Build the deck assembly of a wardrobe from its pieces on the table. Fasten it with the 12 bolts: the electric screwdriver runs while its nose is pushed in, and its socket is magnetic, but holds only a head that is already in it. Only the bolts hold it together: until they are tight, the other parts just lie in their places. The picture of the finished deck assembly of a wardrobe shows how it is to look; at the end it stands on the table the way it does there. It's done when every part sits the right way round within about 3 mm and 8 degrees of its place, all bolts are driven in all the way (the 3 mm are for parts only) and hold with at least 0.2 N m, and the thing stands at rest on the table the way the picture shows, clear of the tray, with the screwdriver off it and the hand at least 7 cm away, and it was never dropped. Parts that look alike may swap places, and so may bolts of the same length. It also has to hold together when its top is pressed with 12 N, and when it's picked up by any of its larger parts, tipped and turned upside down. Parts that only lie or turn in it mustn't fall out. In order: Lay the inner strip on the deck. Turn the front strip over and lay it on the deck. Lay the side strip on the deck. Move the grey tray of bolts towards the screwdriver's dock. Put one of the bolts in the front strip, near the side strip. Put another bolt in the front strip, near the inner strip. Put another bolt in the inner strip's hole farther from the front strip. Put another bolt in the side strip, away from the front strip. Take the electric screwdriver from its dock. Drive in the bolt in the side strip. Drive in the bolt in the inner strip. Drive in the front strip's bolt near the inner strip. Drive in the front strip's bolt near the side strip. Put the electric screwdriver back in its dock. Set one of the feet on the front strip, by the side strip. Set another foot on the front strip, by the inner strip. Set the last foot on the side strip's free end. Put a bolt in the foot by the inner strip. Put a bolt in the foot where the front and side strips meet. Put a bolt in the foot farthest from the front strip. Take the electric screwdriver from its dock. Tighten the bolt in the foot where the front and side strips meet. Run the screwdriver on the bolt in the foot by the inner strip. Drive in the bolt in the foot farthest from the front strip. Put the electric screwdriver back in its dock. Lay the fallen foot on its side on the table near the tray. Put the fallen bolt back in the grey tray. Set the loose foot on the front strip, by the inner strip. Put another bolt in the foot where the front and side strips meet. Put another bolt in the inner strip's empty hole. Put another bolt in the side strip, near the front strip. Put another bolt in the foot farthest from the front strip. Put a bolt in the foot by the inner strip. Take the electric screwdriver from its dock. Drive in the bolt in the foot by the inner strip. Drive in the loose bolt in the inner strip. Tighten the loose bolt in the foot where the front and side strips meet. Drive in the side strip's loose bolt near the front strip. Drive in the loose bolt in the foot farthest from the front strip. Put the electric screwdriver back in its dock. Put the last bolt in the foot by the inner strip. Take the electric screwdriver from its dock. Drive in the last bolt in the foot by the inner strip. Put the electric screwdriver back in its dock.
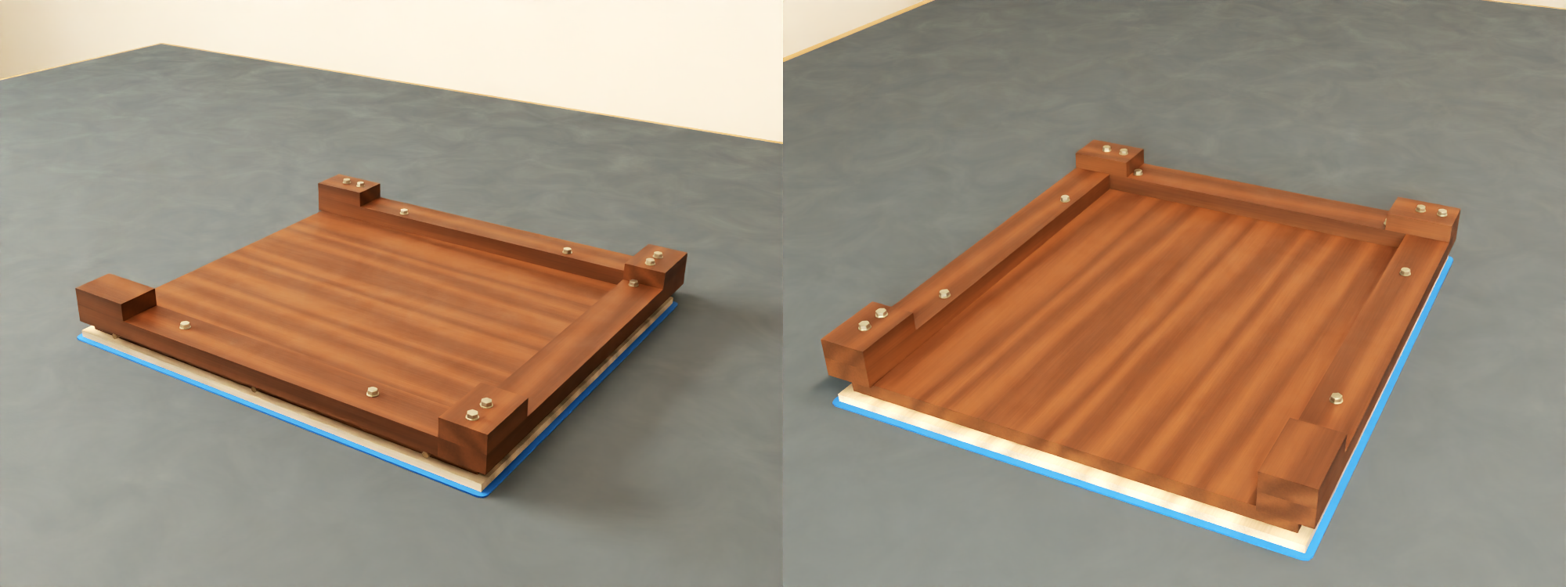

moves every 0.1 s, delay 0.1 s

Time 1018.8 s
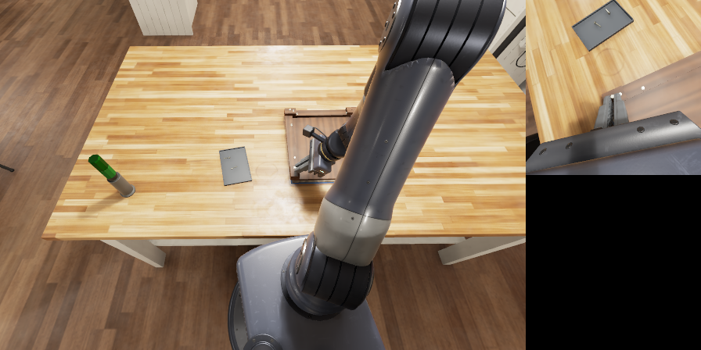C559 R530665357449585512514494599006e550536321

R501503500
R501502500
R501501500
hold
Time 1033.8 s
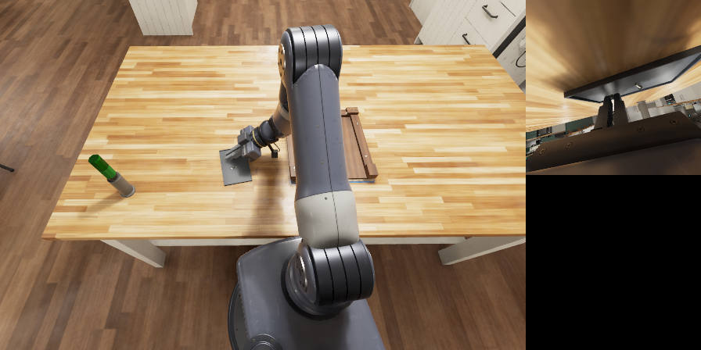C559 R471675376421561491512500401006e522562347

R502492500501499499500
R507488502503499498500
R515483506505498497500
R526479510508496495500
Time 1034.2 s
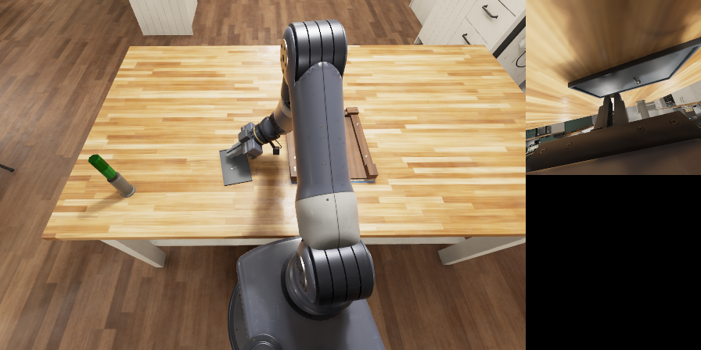C559 R473671377423563492513502401006e523559346

R535476514511494493500
R540478516513493491500
R545483519514492489500
R548489519515492488500
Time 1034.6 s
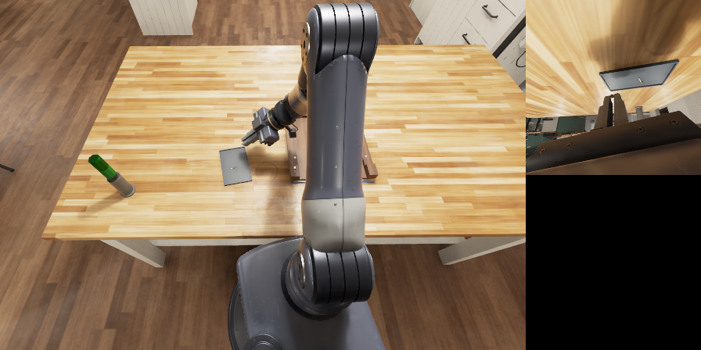C559 R488662384431572497523518404006e530550339

R550494520515492487500
R550498522515491487500
R550501522515491486500
R551502520515491486500
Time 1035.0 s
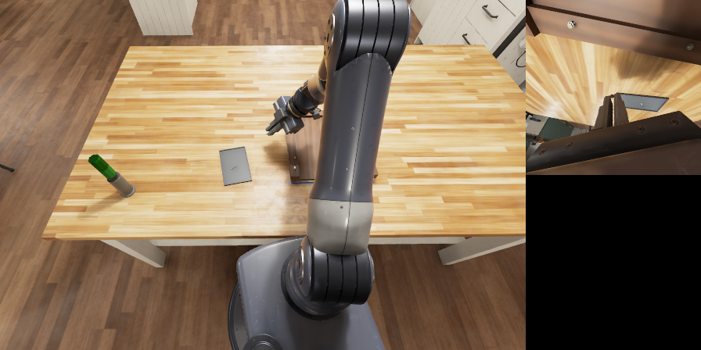C559 R510660393446584507540533414006e537546335

R552501518514491485500
R553500520513491485500
R553500522513491484500
R550501521513491484500
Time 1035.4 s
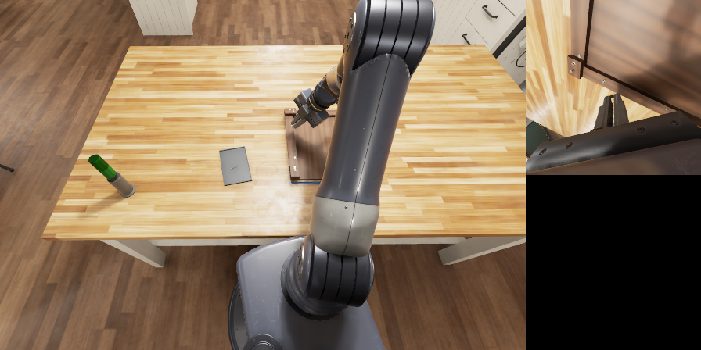C559 R533661402463591519559538429006e544545334

R550500521512490483500
R553500522511490483500
R553501521510491483500
R552501520510491482500
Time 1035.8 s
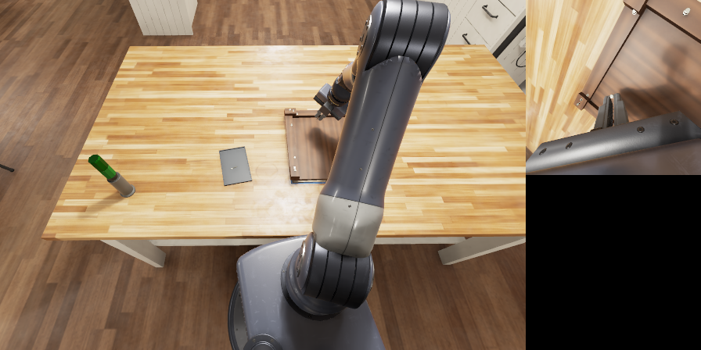C559 R556661412483593531577533445006e549547334

R551498520510491481500
R551496521509491481500
R548497520507491482500
R543500517506492484500
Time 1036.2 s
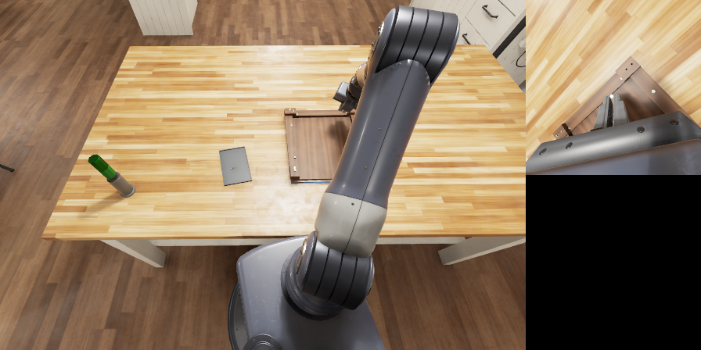C559 R578660421503590543591516461006e555550336

R534503512505494487500
R522506508503496491500
R512507504502498495500
R505506501
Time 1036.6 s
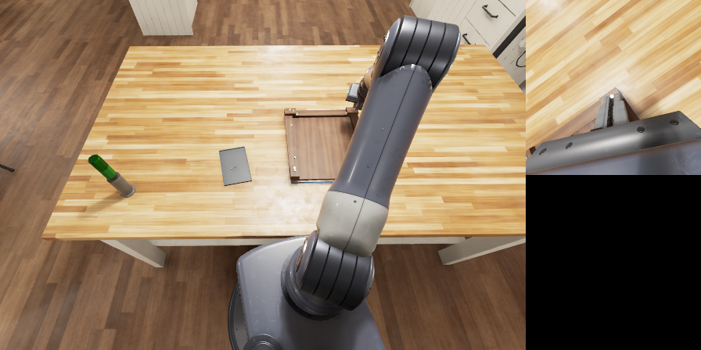C559 R592662426514586549595502469006e560555339

R501504499
hold
hold
hold
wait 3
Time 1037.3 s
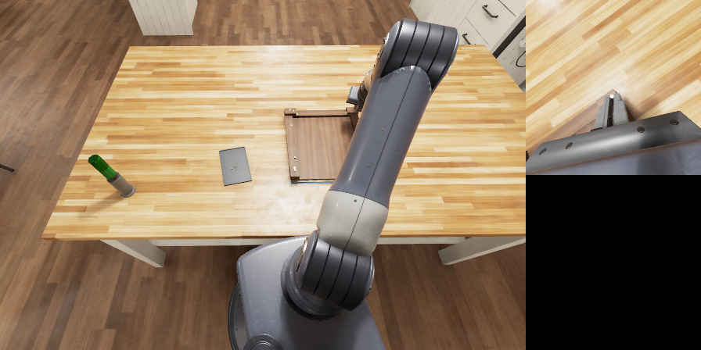C559 R592664426515586550595501469006e560556339

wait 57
R499500500
R498501500
hold
R499501499
R500502499
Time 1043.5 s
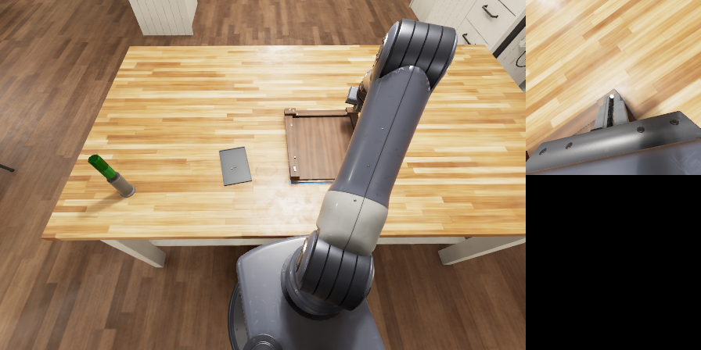C559 R592664427515586550595501469006e560556339

R500502500
hold
R500500499
R500501499
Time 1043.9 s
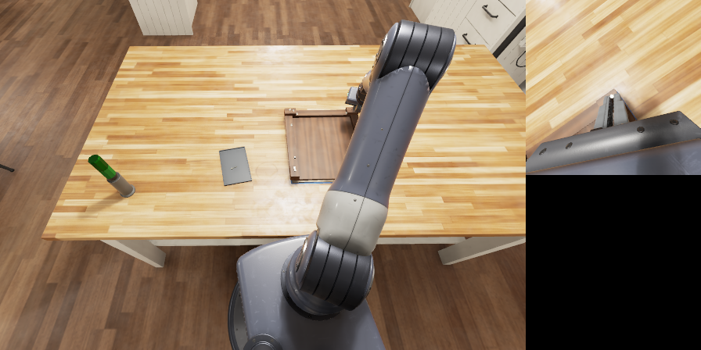C559 R592665427515586550595501469006e560557340

hold
hold
R499501499
hold
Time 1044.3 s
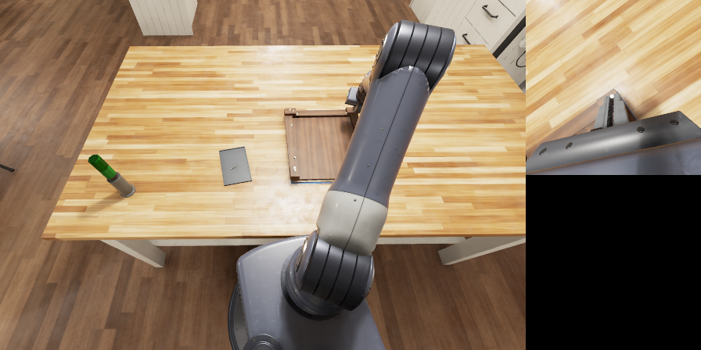C559 R592665427515585550595501469006e560557340

hold
hold
hold
hold
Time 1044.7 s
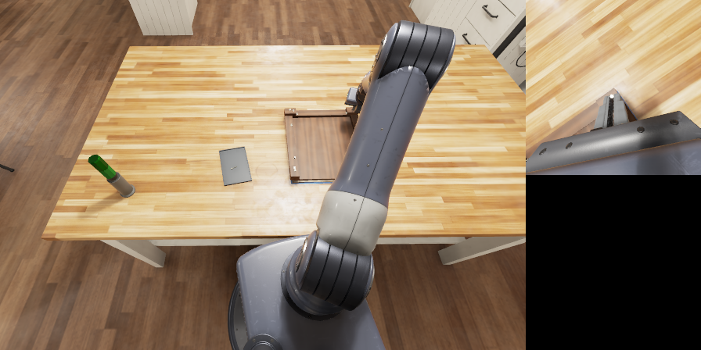C559 R592666427515586550595501469006e560557340

R500500499
R500501499
R500502499
hold
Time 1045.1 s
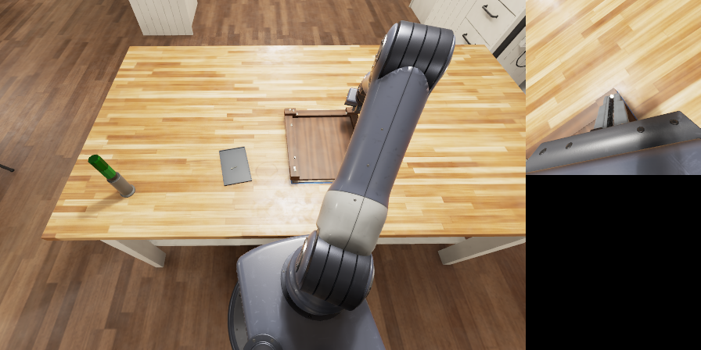C559 R592666427515586550595501469006e560557340

R500500500500500500515
R500499500500500500505
hold
hold
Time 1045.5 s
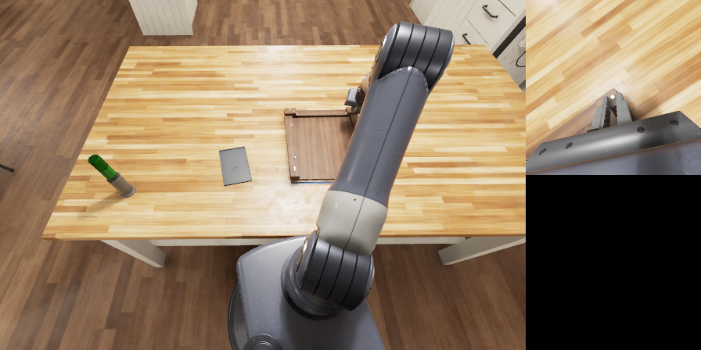C559 R592666427515586549595501469011e560558340

hold
hold
hold
hold
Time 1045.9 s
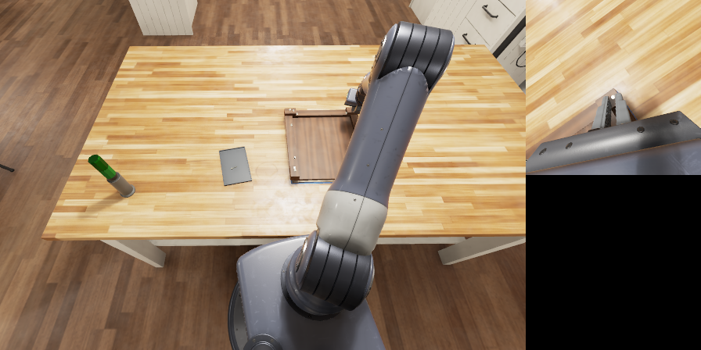C559 R592666427515586549595501469011e560558340

hold
hold
hold
hold
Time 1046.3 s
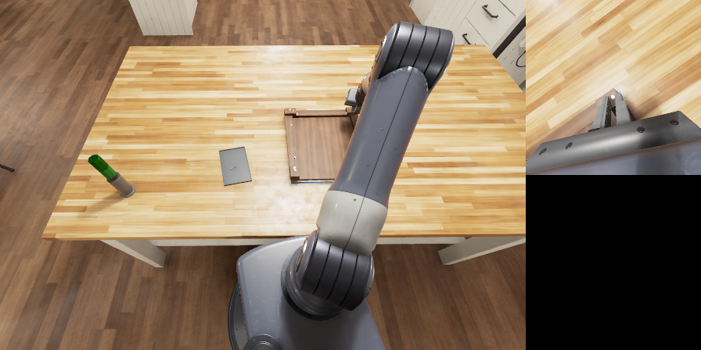C559 R592666427515586549595501469011e560558340

hold
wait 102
R500499499500500500504
hold
hold
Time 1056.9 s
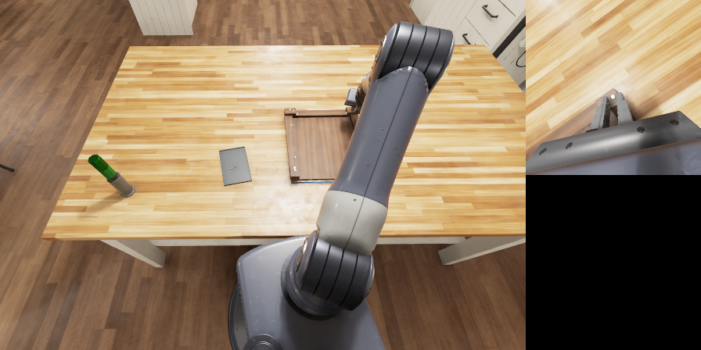C559 R592666427515586549595501469015e560558340

R500497499
R500495498
R500491498
R500487499
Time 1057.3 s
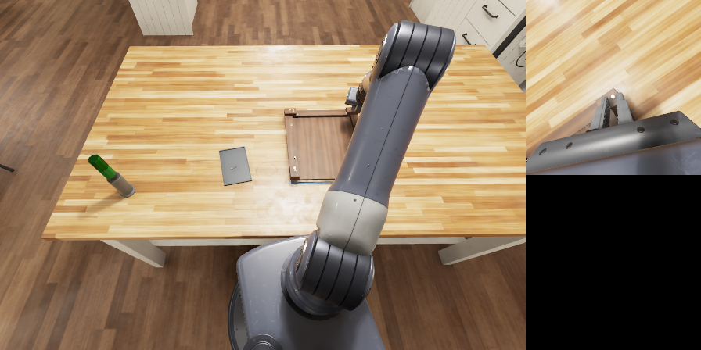C559 R592664426515586549595501469015e560557340

R499487499
R499491499
hold
R500498500
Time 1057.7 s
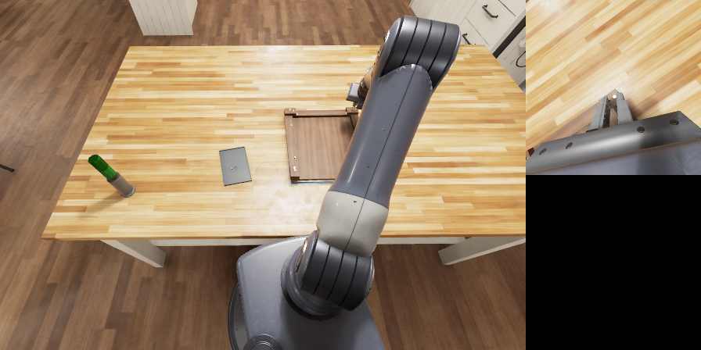C559 R592661426515586549595501469015e560555338

hold
R500499499
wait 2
R500498499
R500493499
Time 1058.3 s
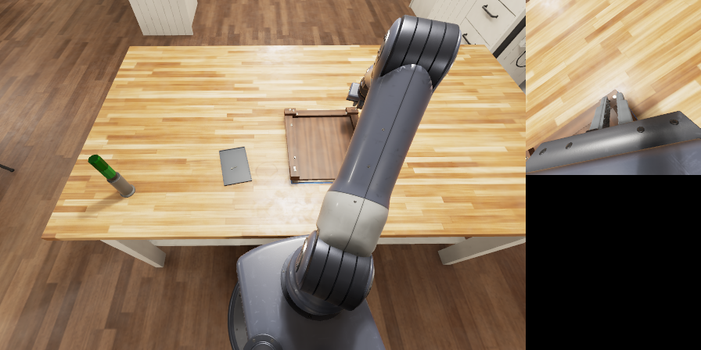C559 R592660427515586549595501469015e559554338

R500485499e500486500
R500478499e501477502
R500473500e501471503
R500471499e501468503
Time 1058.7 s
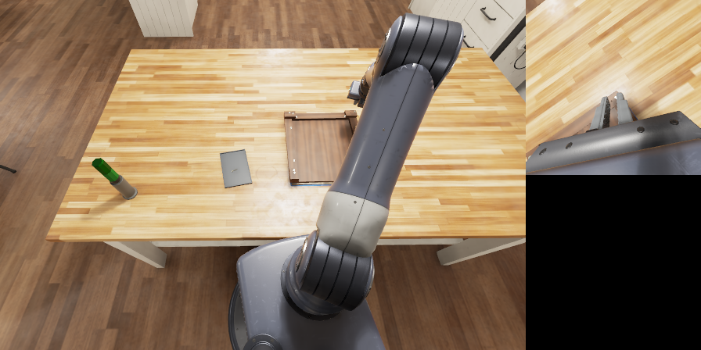C559 R592658427514586550595501470015e560555337

R499469499e501466503
R500471499e502466505
R500474500e502467506
R500478500e503470507
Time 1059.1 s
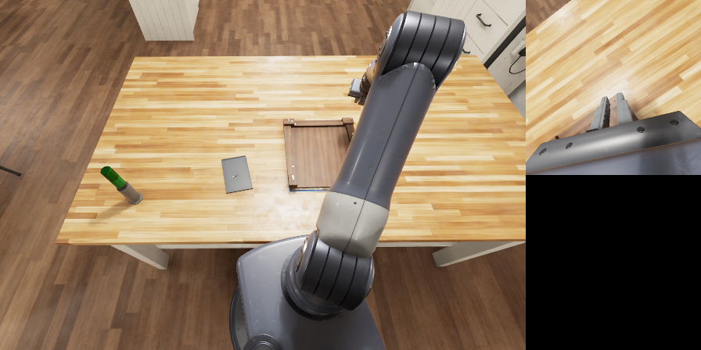C559 R594657422515586549595501469015e561553332

R499486499e503477507
R500494499e503486507
hold
hold
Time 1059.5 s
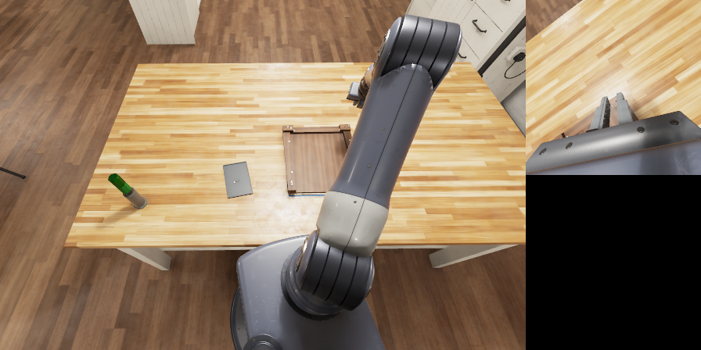C559 R594664424515586549595501469015e562558336

hold
hold
hold
hold
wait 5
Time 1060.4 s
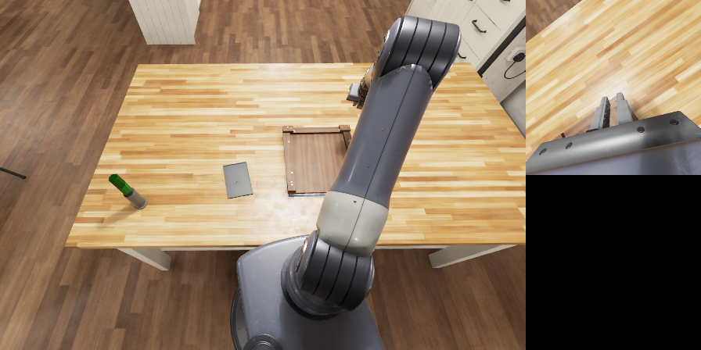C559 R594665424515586549595501469015e562559336

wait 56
R499499499500500500505
R495499496
R488499493500499501504
R478499490499499502500
R469498487499498503500
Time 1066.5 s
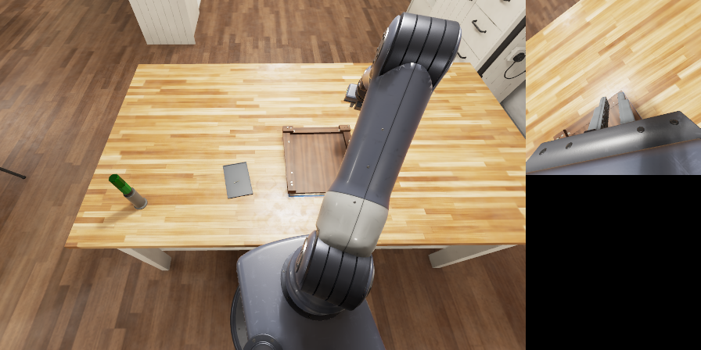C559 R591665422514586549595502470019e561557335

R460496484498498504500
R455494481497498505504
R452495479497497506500
R452497477497497505506
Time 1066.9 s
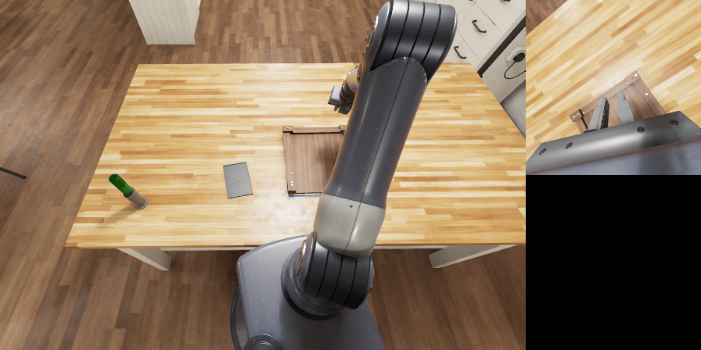C559 R573663415507588547596507472023e554551332

R451498477497497505500
R449499479496498505500
R450498480496498505500
R451497481496498504504
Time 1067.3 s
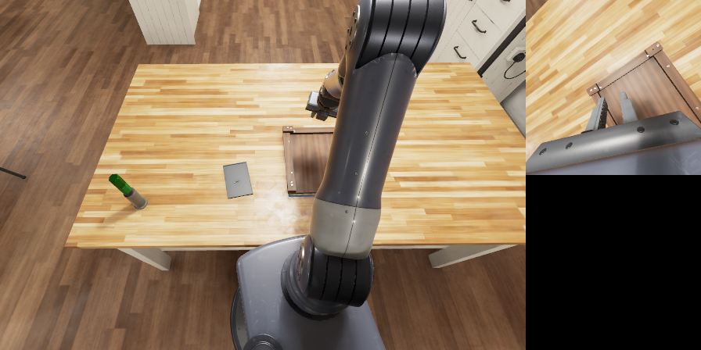C559 R551663406499591542596513475025e545545327

R451498481496498504500
R451498482495498504500
R453498483495498503500
R451497482496498503504
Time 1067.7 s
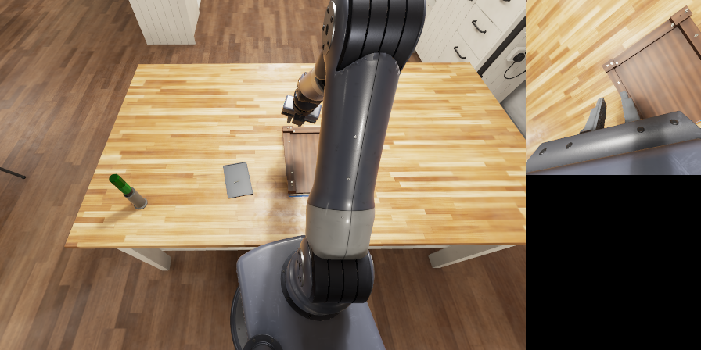C559 R530662398493593536596516477029e536542324

R452496480496498503500
R451495479495498502500
R452495481495498502500
R451496482495498502504
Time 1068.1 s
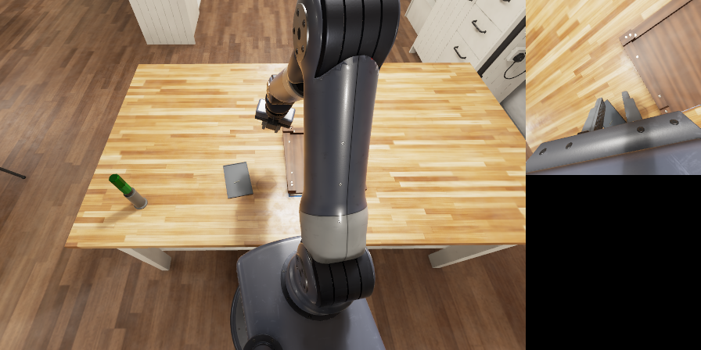C559 R508660390489595529596517478033e527540320

R452496480495498502500
R453496477496499501500
R453496477496499501500
R451496479495498501503
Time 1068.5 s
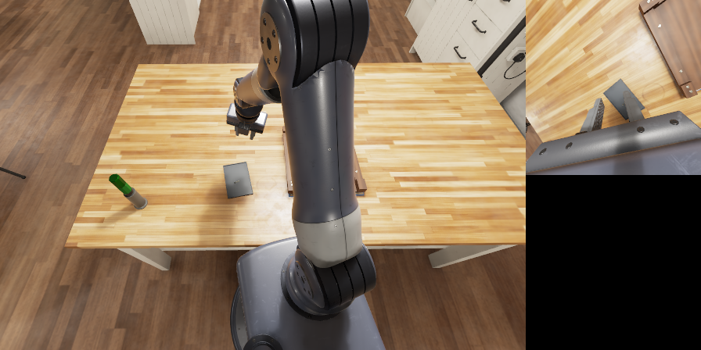C559 R484658379487597522596517479037e515539315

R453497480495498500500
R454497480496499500500
R453496481496499500500
R453495481496499499504
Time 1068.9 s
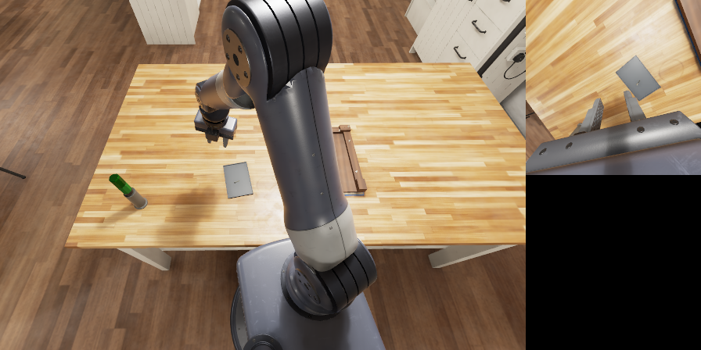C559 R466657372487598516597516480040e508540313

R453495480496499499500
R453495480496499499500
R453495480496499499500
R452495479496499499504
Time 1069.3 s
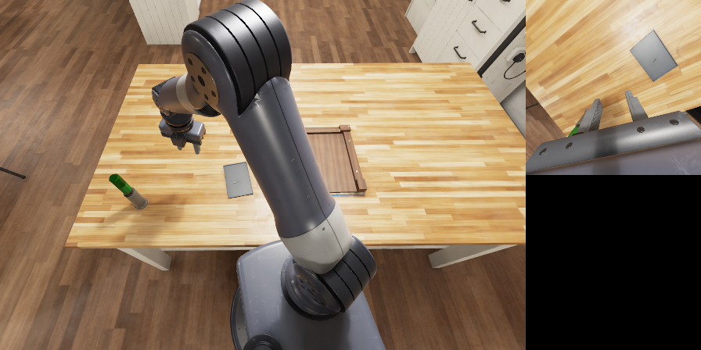C559 R442655362490599509597511481044e495545310

R454495480497499498500
R455496481497499498500
R456498480497500498500
R455499480498500498504
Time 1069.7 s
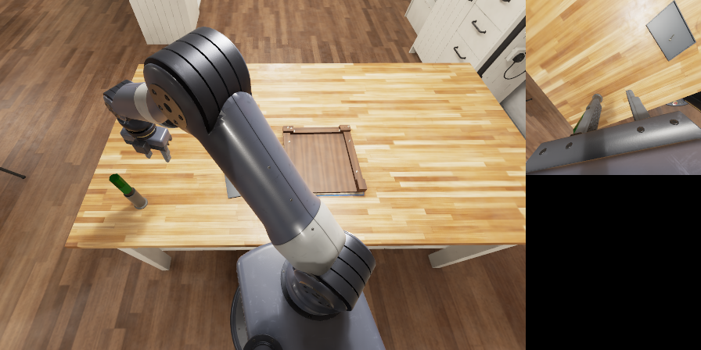C559 R424654355493600505598507481048e486549309

R453498479498499498500
R454497479498499498500
R459497481498500497500
R465497484499500498500
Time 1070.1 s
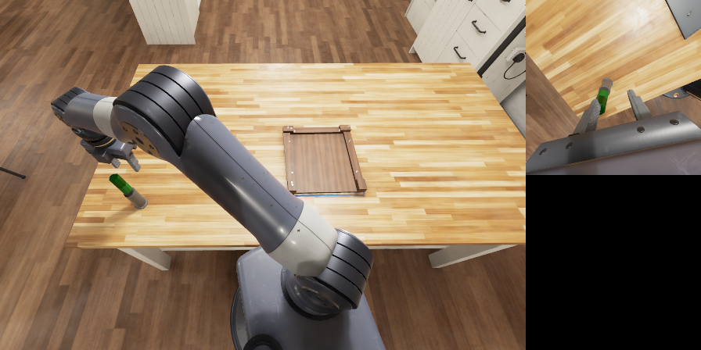C559 R401653345499600501598502482052e471563306

R474498488499500499500
R484499493
R493499497500499500500
hold
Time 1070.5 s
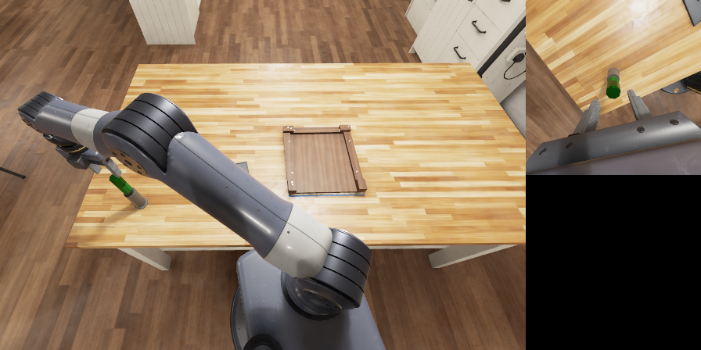C559 R393653341500600500598500482052e466569305

hold
hold
R501499500
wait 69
R501500500500499500503
R502502500500496500500
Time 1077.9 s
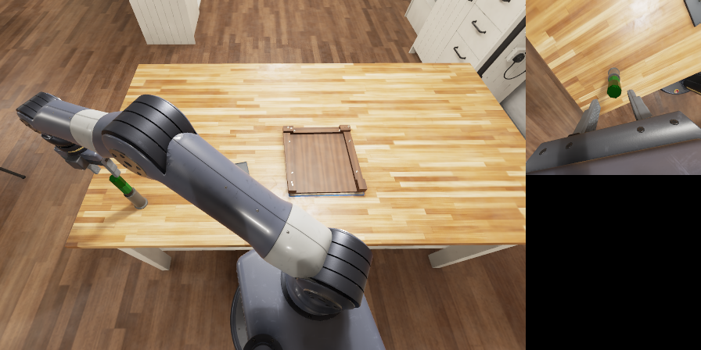C559 R393653341500600500599500483052e466570305

R502506500500491500493
R503511500500485500500
R504517500500481500500
R504521500500483500500
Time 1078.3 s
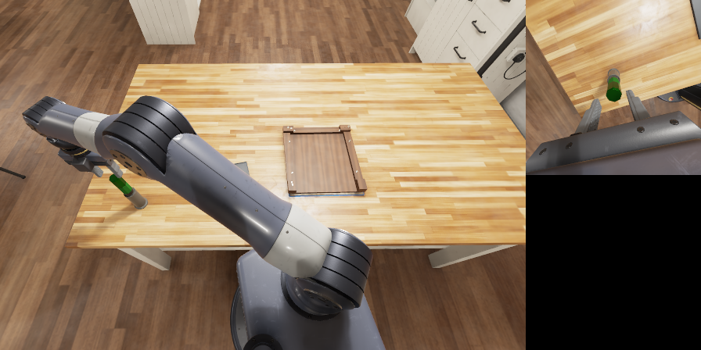C559 R393657342500600500600500500048e465570305

R503524500500488500500
R502525500500494500500
R502526499
R502525499
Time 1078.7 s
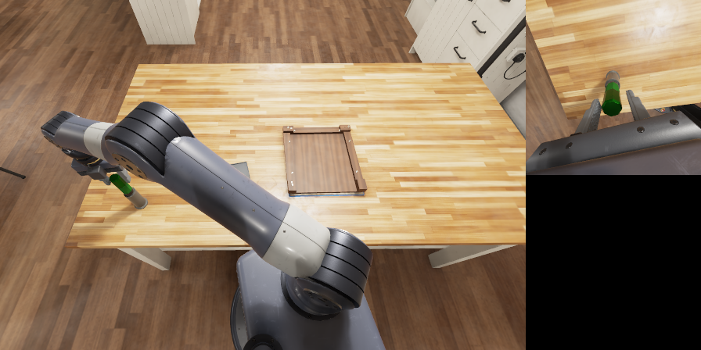C559 R394668342500600500599500515048e464574306

R501523499
R500516500
R500509500
hold
